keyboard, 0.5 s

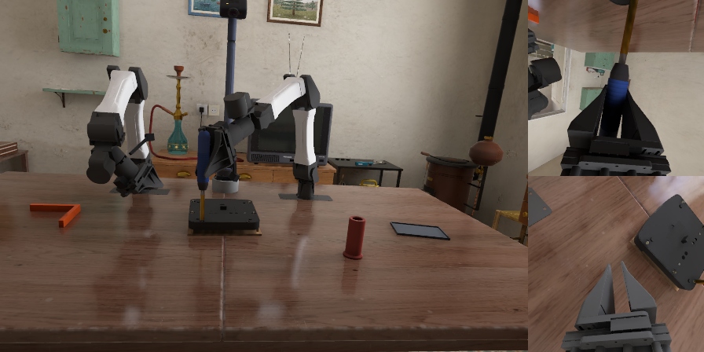R -298 302 1066, 54 75 37, 82 -37 -44, 18. L -139 219 908, -56 39 -73, 79 -1 -61, 30. Camera 386, 2 23 97, 100 -7 0

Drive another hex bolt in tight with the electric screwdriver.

L> r1 s1 x10
